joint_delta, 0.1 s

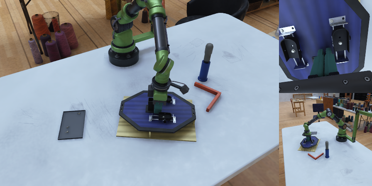R joints -10 42 -28 86 0 68 84, 477 -86 67, -2 -4 -100, 83 -56 1, 6. Camera 1015 -469 768, -64 36 -68, 49 87 -1

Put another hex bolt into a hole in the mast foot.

R502502501498499506498515
